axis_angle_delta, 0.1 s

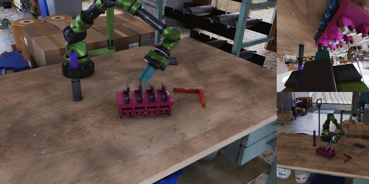R 443 116 120, 3 -68 -73, 99 9 -5, 6. Camera 1270 -463 631, -72 49 -49, 55 84 2

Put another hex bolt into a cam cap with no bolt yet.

position: 0.0 0.0 -0.1; gripper: 0.0
